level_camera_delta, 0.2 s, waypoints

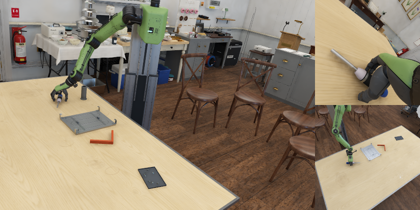R -580 881 1858, -6 99 10, -97 -4 -24, 63, tips 15 5 124, 24 83 126, 6 83 125, -10 40 66. Base. Camera 1657, 6 40 91, 99 -15 0

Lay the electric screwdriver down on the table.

R499500500500500500481t501508500i500500500m500500500r500500500 B500500500
